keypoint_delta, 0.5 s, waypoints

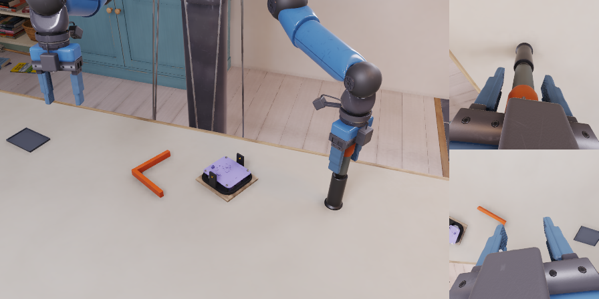R -369 510 829, -1 99 -17, -100 0 5, 59. L 290 656 780, 0 100 1, -76 0 -65, 61. Base. Camera 807, 0 62 78, 100 0 0

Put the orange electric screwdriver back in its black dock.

R500500500 L499478501497499496504499502 B500500500
